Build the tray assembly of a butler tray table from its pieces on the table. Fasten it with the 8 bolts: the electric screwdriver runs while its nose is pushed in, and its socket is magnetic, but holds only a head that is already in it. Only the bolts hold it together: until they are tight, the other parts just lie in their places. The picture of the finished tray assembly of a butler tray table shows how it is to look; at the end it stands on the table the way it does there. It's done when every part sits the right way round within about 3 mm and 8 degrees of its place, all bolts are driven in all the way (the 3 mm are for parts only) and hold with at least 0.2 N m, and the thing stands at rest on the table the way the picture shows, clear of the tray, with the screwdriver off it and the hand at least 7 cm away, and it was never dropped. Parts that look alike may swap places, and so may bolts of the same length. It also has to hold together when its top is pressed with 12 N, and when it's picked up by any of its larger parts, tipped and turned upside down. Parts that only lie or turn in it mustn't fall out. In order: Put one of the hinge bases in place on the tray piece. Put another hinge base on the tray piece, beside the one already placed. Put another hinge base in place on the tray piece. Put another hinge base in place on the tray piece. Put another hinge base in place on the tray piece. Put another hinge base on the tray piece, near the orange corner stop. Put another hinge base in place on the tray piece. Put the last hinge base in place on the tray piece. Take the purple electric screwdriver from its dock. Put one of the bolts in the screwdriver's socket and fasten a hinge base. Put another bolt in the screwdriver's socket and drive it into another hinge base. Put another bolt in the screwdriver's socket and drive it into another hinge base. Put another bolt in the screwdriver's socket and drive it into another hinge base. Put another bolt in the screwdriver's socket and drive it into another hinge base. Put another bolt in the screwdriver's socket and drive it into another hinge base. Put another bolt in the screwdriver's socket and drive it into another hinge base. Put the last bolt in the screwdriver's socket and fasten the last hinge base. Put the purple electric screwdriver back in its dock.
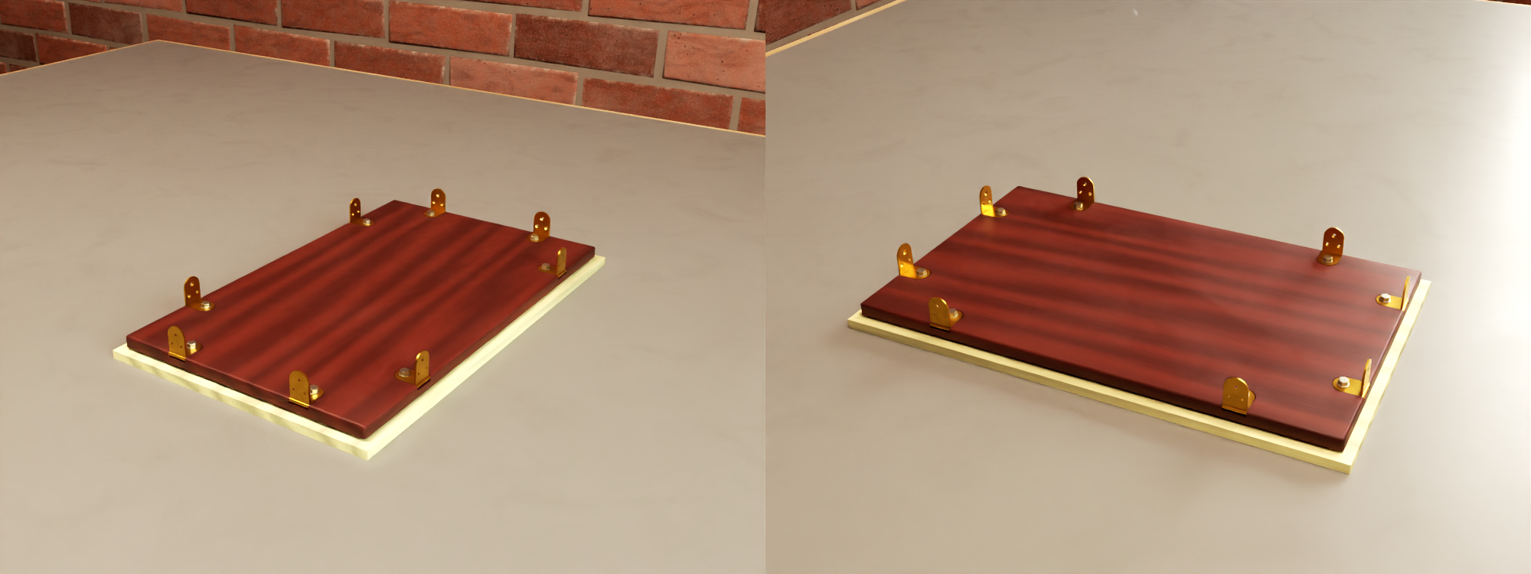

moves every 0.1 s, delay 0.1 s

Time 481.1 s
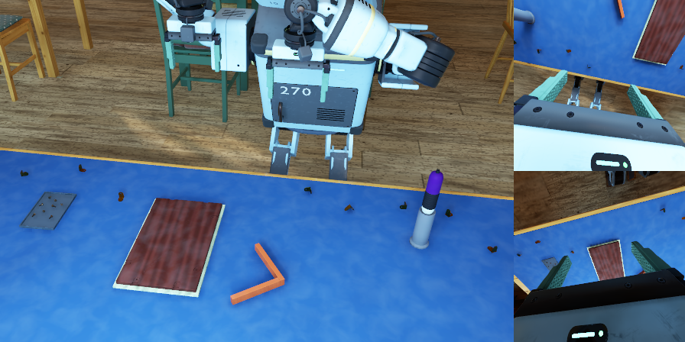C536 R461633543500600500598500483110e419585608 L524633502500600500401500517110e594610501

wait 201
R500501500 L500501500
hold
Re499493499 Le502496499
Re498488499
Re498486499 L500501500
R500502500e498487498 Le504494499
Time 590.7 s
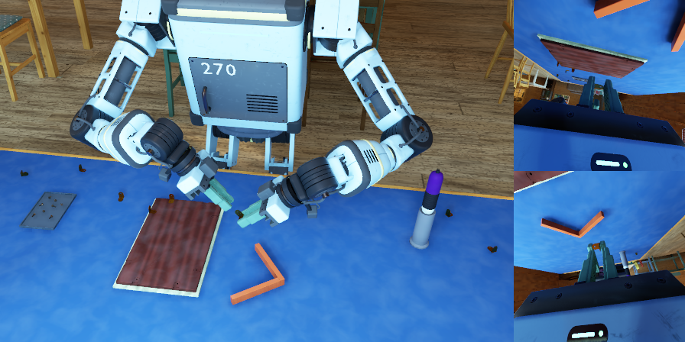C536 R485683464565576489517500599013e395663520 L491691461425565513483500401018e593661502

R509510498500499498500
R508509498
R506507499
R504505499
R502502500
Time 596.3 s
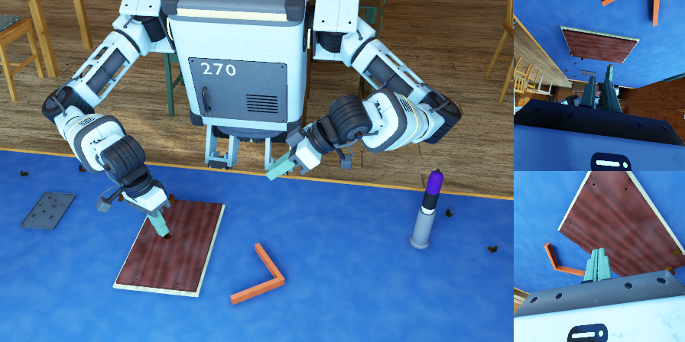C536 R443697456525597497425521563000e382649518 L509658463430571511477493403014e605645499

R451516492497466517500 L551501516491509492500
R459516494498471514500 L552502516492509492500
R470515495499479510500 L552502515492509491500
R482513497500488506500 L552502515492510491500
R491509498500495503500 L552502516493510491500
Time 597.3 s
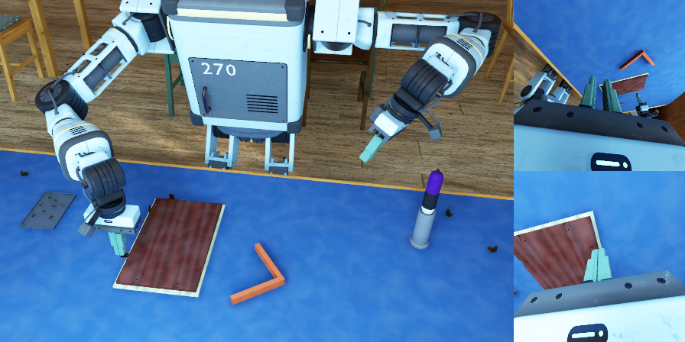C536 R420708452500600500401500515000e379645517 L565659479460591507441480422014e634608535

L550500514495511491500
L550500514495511491500
L551502515495511491500
R500500500 L552501515495511491500
L552501515496511490500
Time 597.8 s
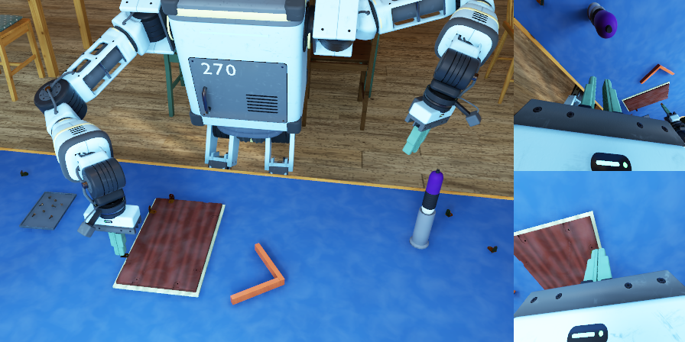C536 R420708452500600500401500515000e379644517 L593660487476597504424484438014e633586552

L552501515497511490500
L552500514497511490500
L549502514498511491500e495493519
L548505513498510491500
L538514511499508493500
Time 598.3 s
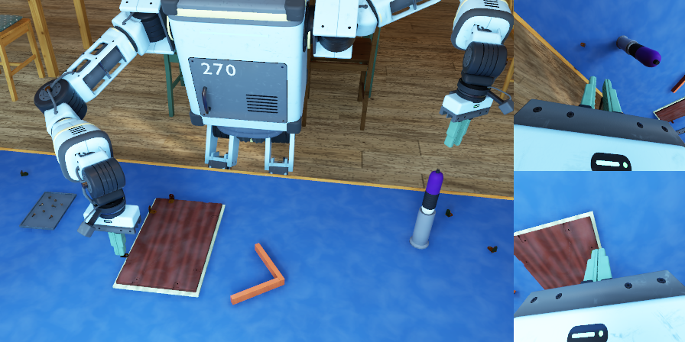C536 R420708452500600500401500515000e379644517 L620661495493600501411495455014e629577565

L525525508499506495500
L513538504
L505546501
L501550500500500499500
L500550500
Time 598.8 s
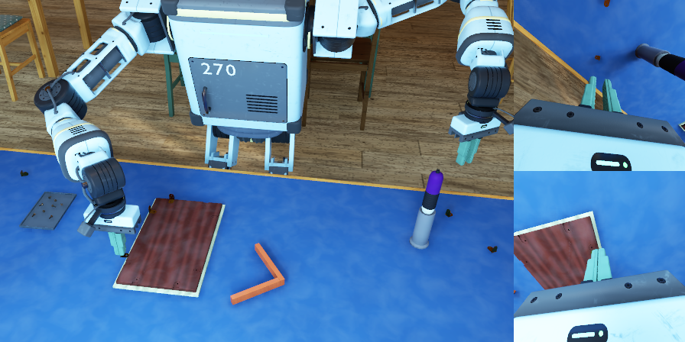C536 R420708452500600500401500515000e379644517 L630679498499600501408499462014e630581563

L500550500
L500549500
L500545501
L500538500
L500527500
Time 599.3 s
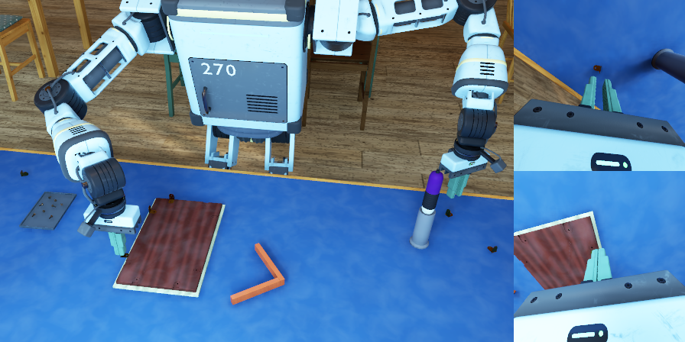C536 R420708452500600500401500515000e379644517 L630705498500600501408500462014e634592551

L500515500
L500507501
hold
L500500500
hold
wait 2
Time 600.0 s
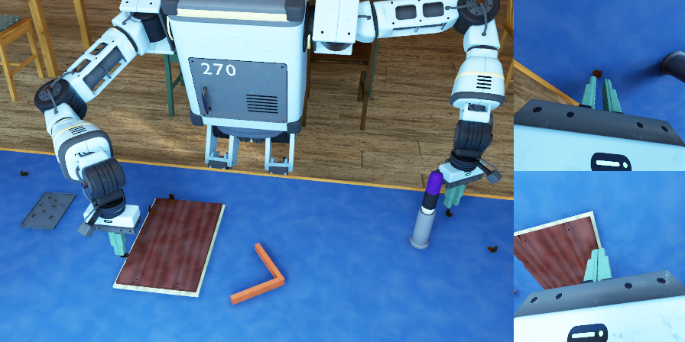C536 R420708452500600500401500515000e379644517 L630711498500600500408500462014e635597548

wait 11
R500502500
R500505500
R501506501
R501505501
R501504500
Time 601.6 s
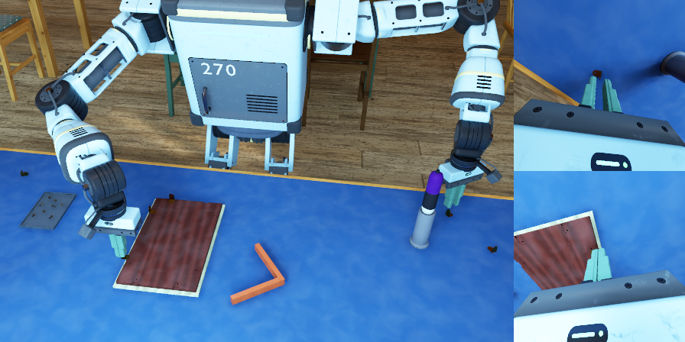C536 R420710452500600500401500515000e380645517 L630711498500600500408500462014e635597548

R500504500
R500505500
R500505500
R500505500
R500504501
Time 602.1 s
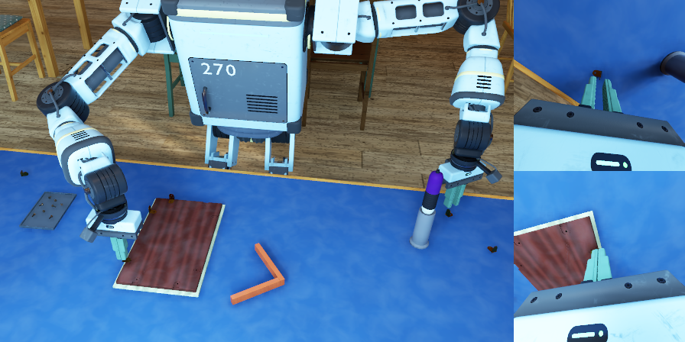C536 R420712452500600500401500515000e380646517 L630711498500600500408500462014e635597548

R500505501
R500505501
R500505500
R500500500
hold
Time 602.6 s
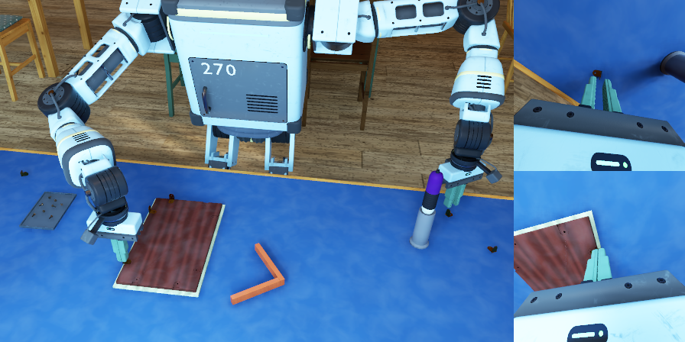C536 R420714453500600500401500515000e380647518 L630711498500600500408500462014e635597548

hold
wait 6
R500501500
R500501499
R500501498
R499501497
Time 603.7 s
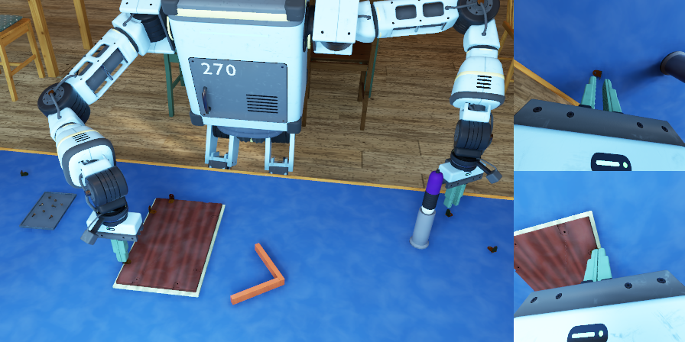C536 R420714453500600500401500515000e380647518 L630711498500600500408500462014e635597548

R499501497
R500501497
hold
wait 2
R501501499
R502501500
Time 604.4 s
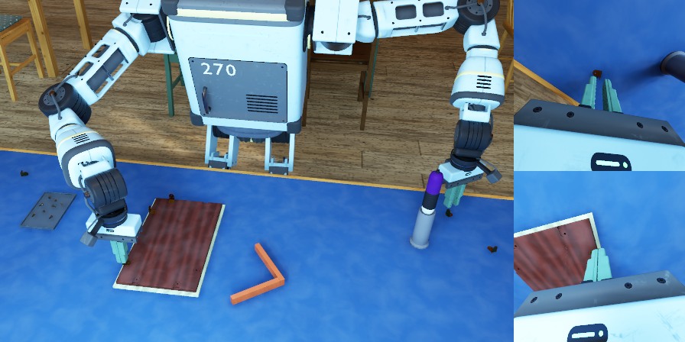C536 R420714452500600500401500515000e381647517 L630711498500600500408500462014e635597548

R504500501
R504501501
R503501500
hold
R501501500
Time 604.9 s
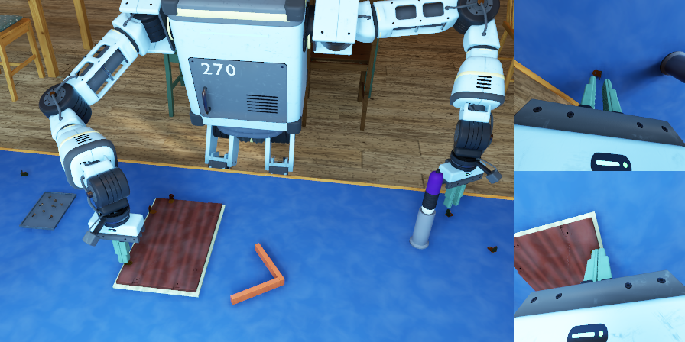C536 R421714452500600500401500515000e382647517 L630711498500600500408500462014e635597548

R500501500
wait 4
Re506516506
hold
hold
R500501500500499500500
hold
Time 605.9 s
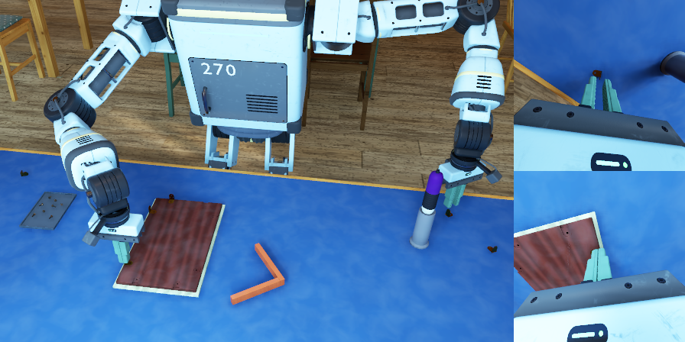C536 R421714452500600500401500515000e383651518 L630711498500600500408500462014e635597548

hold
hold
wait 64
R500501500500500500514
R500501500500500500512
hold
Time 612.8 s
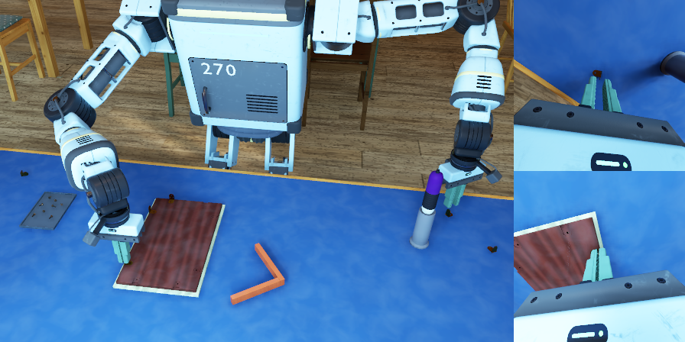C536 R421714452500600500401500514010e383651518 L630711498500600500408500462014e635597548

hold
R500499500 L500501500
R500496500 L500503500499498502500
R500491500 L500506499498497503500
R500485500 L500510498498497504500
R500481500 L499513499499498503500
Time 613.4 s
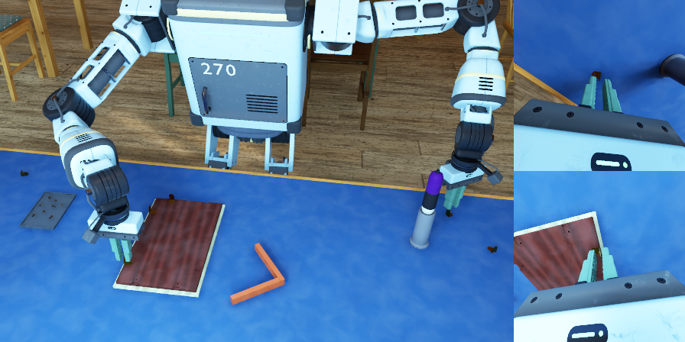C536 R421712452500600499401500514012e383650518 L630713497497600498409497459014e635598547

R500477500 L499513500
R500477500 L499510500500499501500
R499483500 L500506500
R499490500 L500503500500500500500
hold
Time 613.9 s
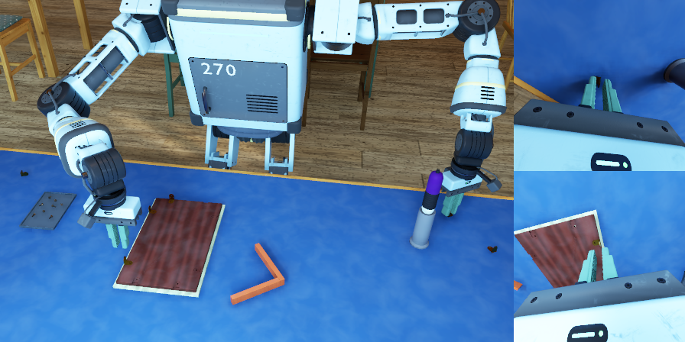C536 R421701452500600499401500514012e380646518 L630718497494600498410494457014e635601545

R500499500
hold
L500500501500500500486
hold
L500500500
hold
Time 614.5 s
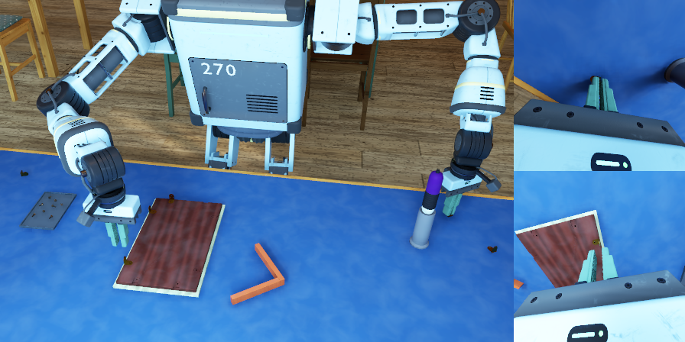C536 R421701452500600500401500514012e380646517 L630718497494600498410494458001e635601545

hold
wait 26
L500499500
L500495500
L500490500
L499482500500501500500
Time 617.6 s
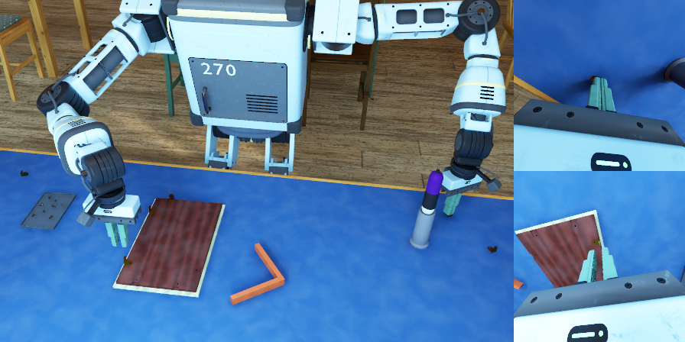C536 R421701452500600500401500514012e380646517 L630717497494600498410494458000e635601545

L494478500500504500500
L485480499499510500500
L473485499499518499500
L461491499499526499500
L454496499499532499500
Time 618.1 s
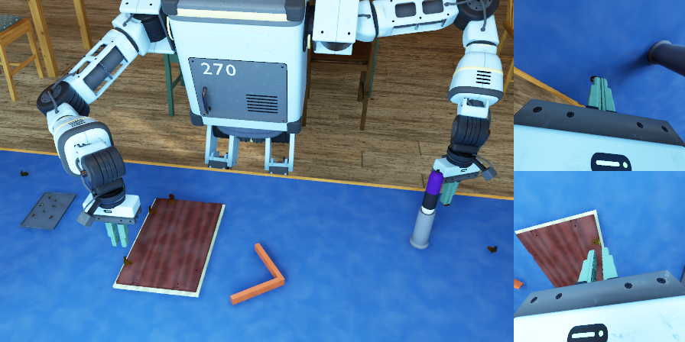C536 R421701452500600500401500514012e380646517 L623707497495600498404494472000e635595549

L450499498499534499500
L448499498499535499500
L449498498499535499500
L449498498499536499500
L449499499499535499500
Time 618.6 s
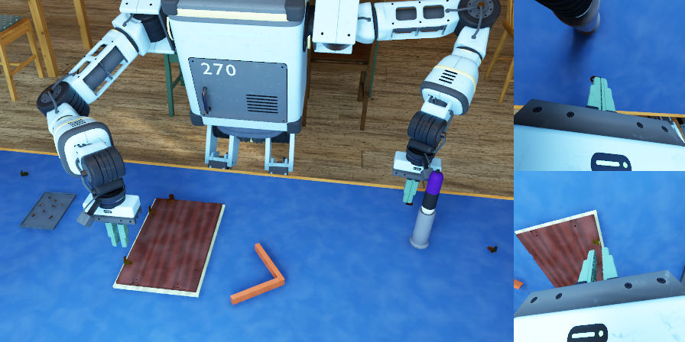C536 R421701452500600500401500514012e380646517 L597706496496600499406497534000e635601543

L449500499499535499500
L449500498499535499500
L448499498499535499500
L448499498499535500500e485543469
L448500498499536500500
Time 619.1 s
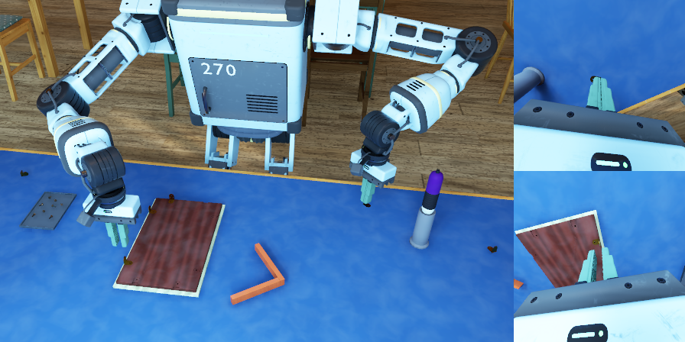C536 R421701452500600500401500514012e380646517 L569705496497600499448499585000e632620531

L448499499499536499500
L449498500499535499500
L449497499499535499500
L449498498499535499500
L448500498500535499500
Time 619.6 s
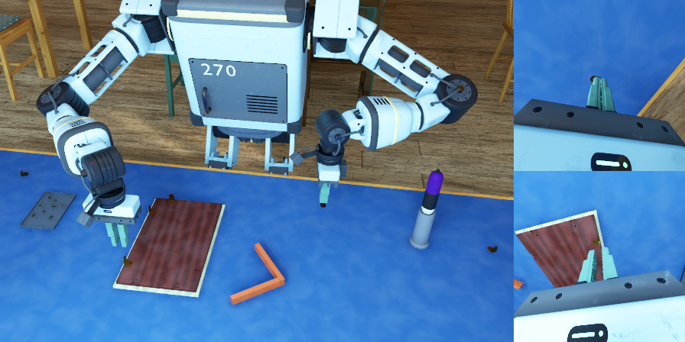C536 R421701452500600500401500514012e380646517 L541704495498600499512501599000e617643512

L448501498500535499500e450520464
L447500498499536499500
L447499497499535500500
L448499497500535500500
L448499497500536500500
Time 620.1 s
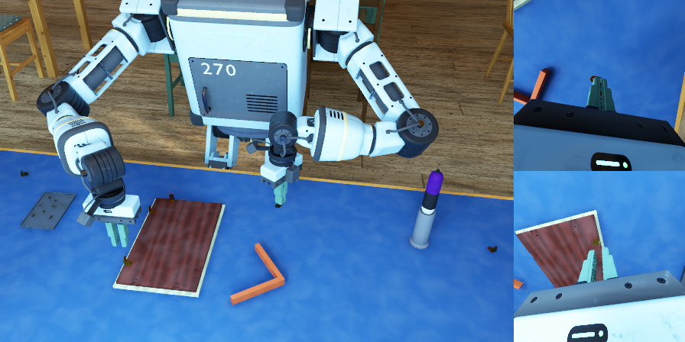C536 R421701452500600500401500514012e380646517 L513704494499600499571501570000e590653493

L448499498500536499500
L448499499500535499500
L450500499500534500500
L456502500500530500500
L466505500500523501500
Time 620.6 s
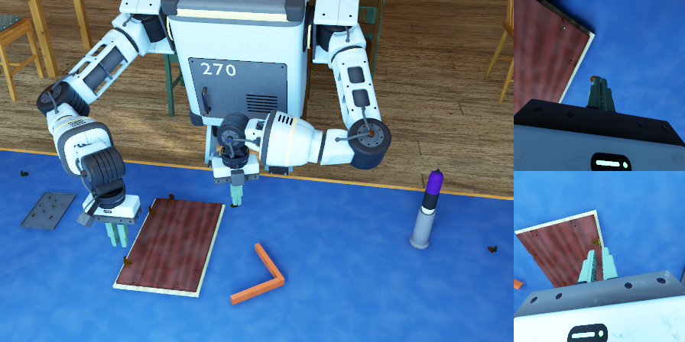C536 R421701452500600500401500514012e380646517 L485704492500600500599500511000e561652483

L478508499500516501500
L490508499
L497506499500502500500
hold
hold
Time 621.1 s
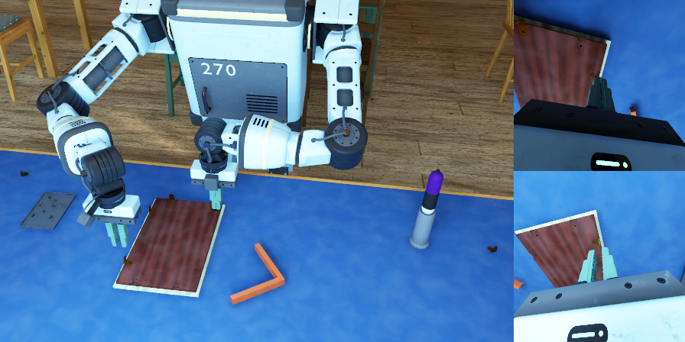C536 R421701452500600500401500514012e380646517 L474707492500600500599500486000e550652482

hold
hold
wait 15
L500502500
L500504500
L501505500
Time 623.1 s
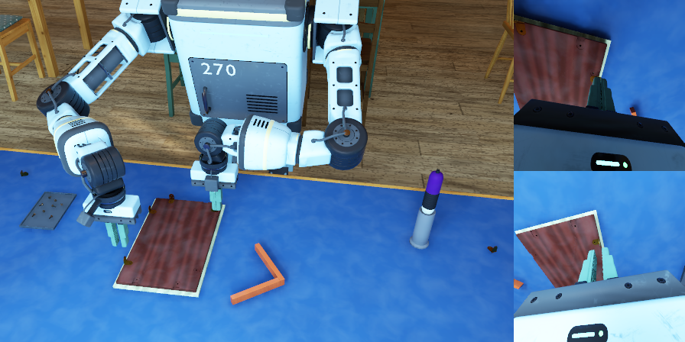C536 R421701452500600500401500514012e380646517 L474708492500600500599500486000e550652482

L501505499
L501505499
L501505500
L501505500
L501506500
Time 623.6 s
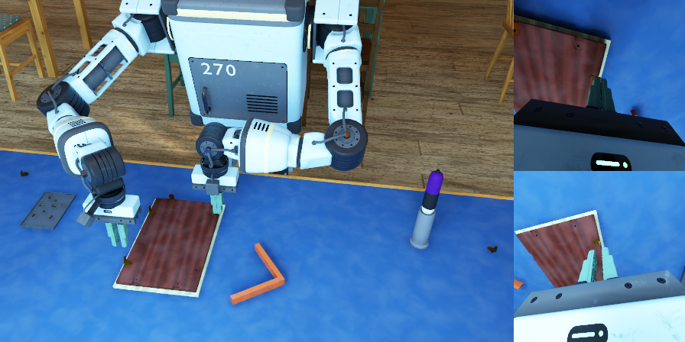C536 R421701452500600500401500514012e380646517 L475711492500600500599500486000e551653483

L501506500
L501505499
L500505499
L500505500
L500505501500501501500
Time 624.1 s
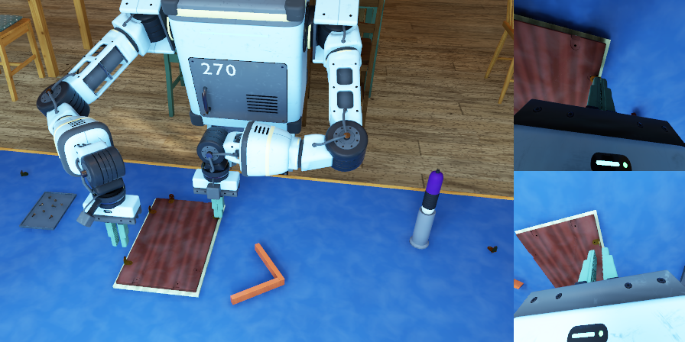C536 R421701452500600500401500514012e380646517 L475714492500600500599500486000e551654483

L500505500
L500500500500500500500
hold
hold
hold
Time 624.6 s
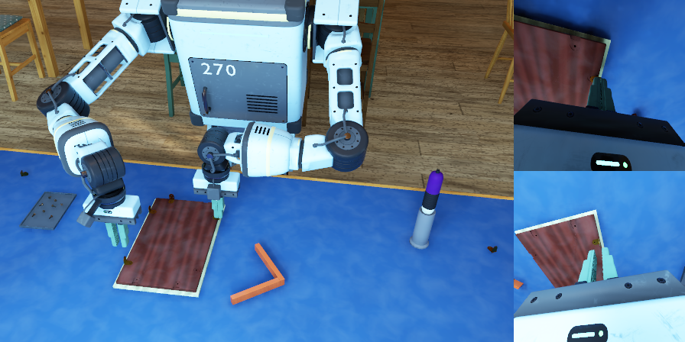C536 R421701452500600500401500514012e380646517 L475714492500600500599500485000e552654483

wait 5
L500501501
L500501502
L500501503
L501501503
L501501503
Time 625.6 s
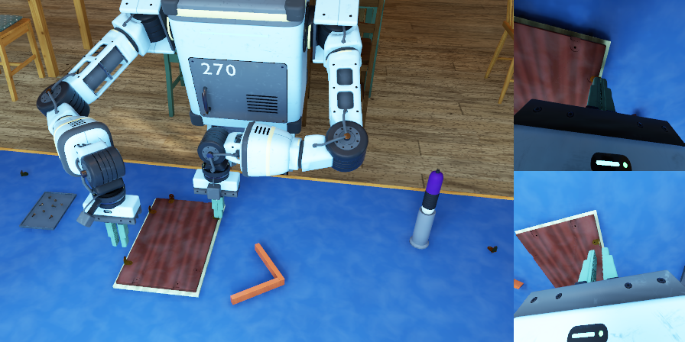C536 R421701452500600500401500514012e380646517 L475714492500600499599500485000e552655484

hold
L500501503
hold
hold
L499501501
L498501500
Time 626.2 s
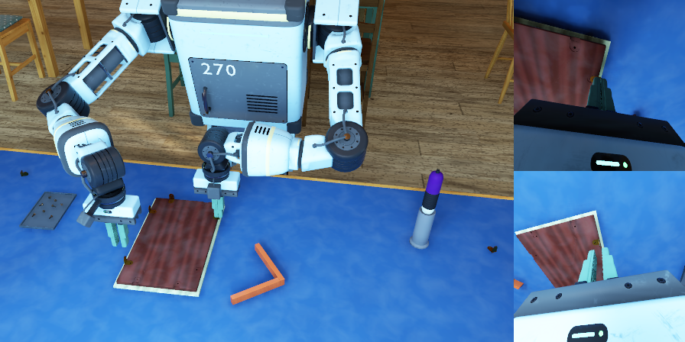C536 R421701452500600500401500514012e380646517 L475714492500600499599500486000e552655484

L496501499
L496501500
hold
hold
L500500500
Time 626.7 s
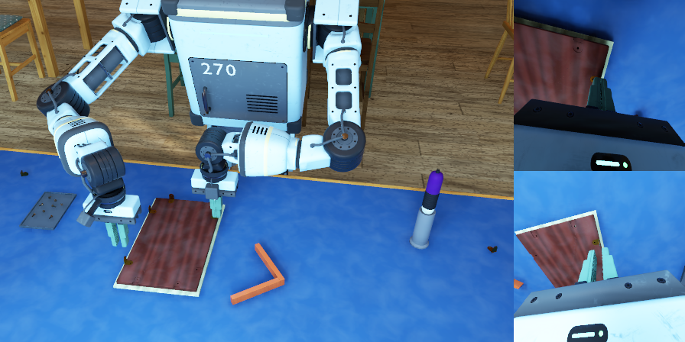C536 R421701452500600500401500514012e380646517 L474714492500600500599500485000e550655484

hold
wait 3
Le500506504
hold
hold
hold
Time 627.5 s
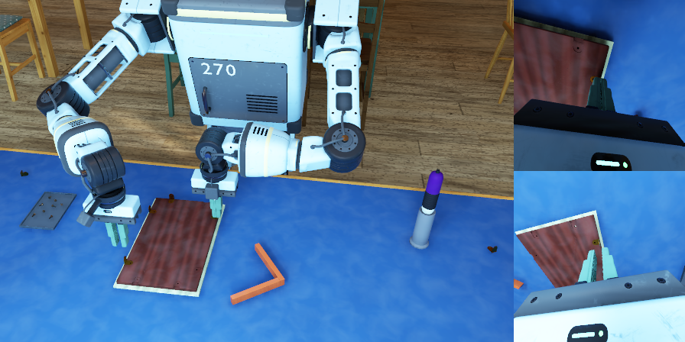C536 R421701452500600500401500514012e380646517 L474714492500600500599500485000e551656485

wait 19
L500500500500500500514
L500500500500500500512
hold
hold
hold
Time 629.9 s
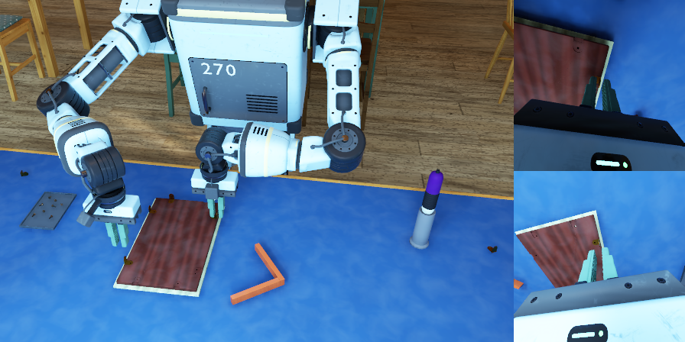C536 R421701452500600500401500514012e380646517 L474714492500600500599500485012e551656485

L500497500
L501492500
L506485499500498500500
L513479498500495500514
L524476496500491500500
L534475495500487500500
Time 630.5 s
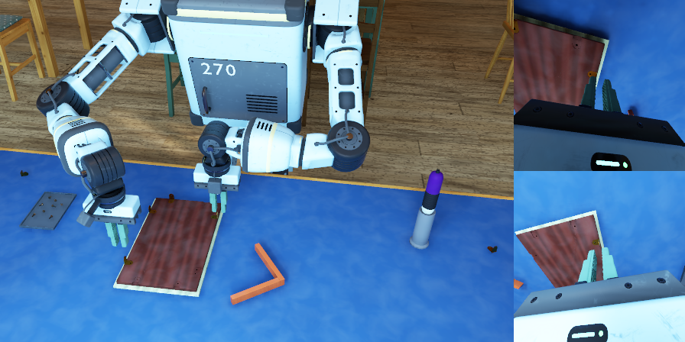C536 R421701452500600500401500514012e380646517 L477708492500600500599500489020e553654483

L541475493500484500500
L545476493500482499500
L546476493500482499500
L546476493501482500500
L546476492501482500500
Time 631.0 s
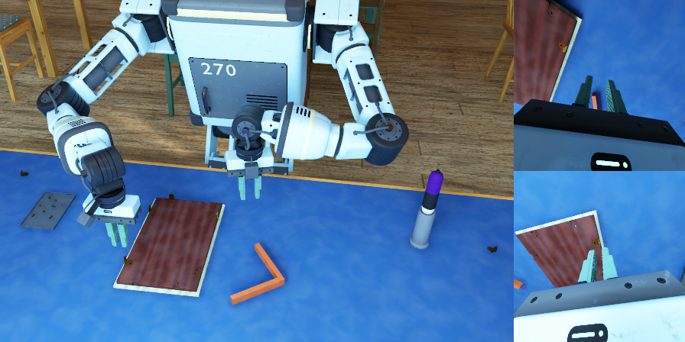C536 R421701452500600500401500514012e380646517 L498695489500600499598500518026e575649484

L546476492500482499500
L545476492500483499500
L545476492500482500500
L544476492501482500500
L544476492501483499500
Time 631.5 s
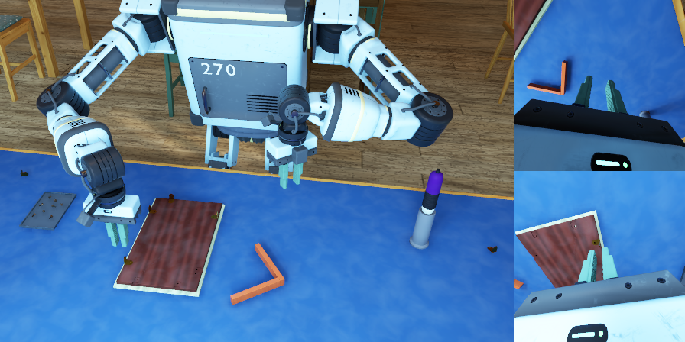C536 R421701452500600500401500514012e380646517 L523682484500600499587501550026e599640491

L545476492500483499500
L545476493500482500500
L545476493500482500500
L545476493500482500500
L546477493500482499500
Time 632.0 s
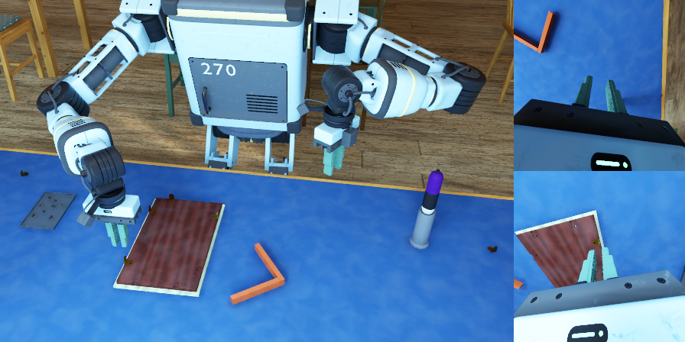C536 R421701452500600500401500514012e380646517 L547669480500600499566501575026e619627506

L545478493501483499500
L545478493501482500500
L546477493500482500500
L546480494500482500500
L545486494500482500500
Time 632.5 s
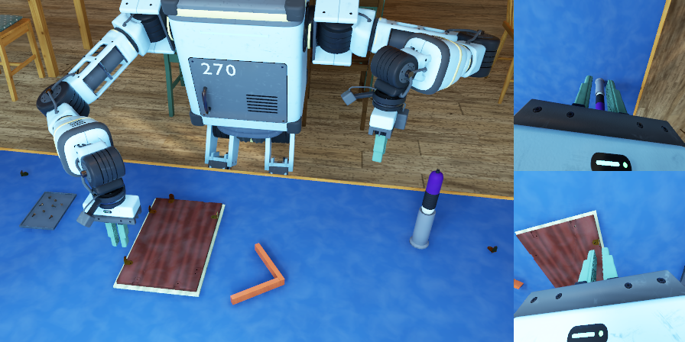C536 R421701452500600500401500514012e380646517 L572656477500600500537500593026e631614525

L547493493500482499500
L549498492500483499500
L549500491500482500500
L549499491500482500500
L549499492500482499500e502496513
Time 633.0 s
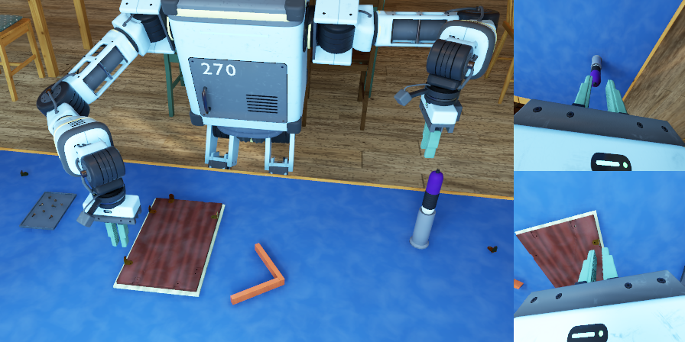C536 R421701452500600500401500514012e380646517 L598652473500600500504500600026e635605540

L549500493500482499500
L548502492499483499500
L546507492500485499500
L537518494500489500500
L529529495500493500500
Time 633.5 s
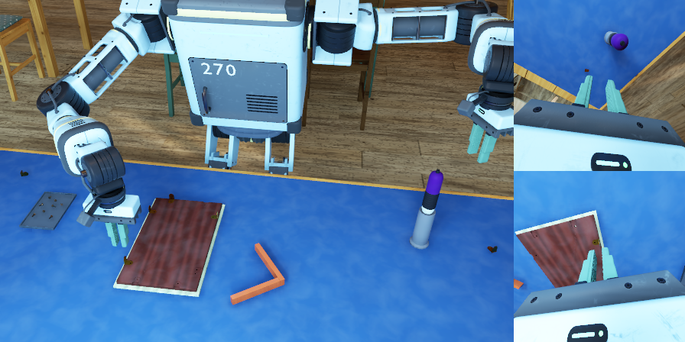C536 R421701452500600500401500514012e380646517 L624653469500600500472500596026e635603544

L523538496
L518544496499499499500
L516547497
L516547498
L516548499500500500500
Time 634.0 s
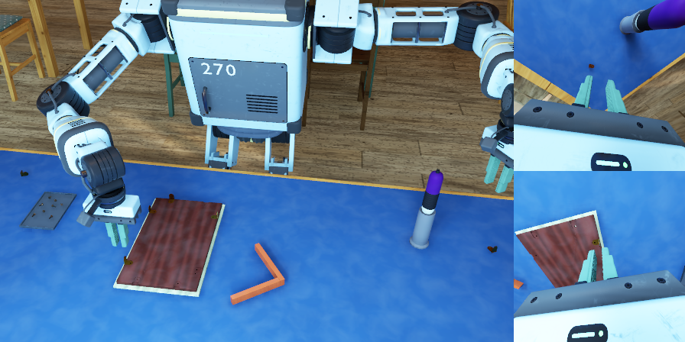C536 R421701452500600500401500514012e380646517 L637674466500600500466500594026e635605542

L515549499
L515549498
L515547498
L512542498
L509534498
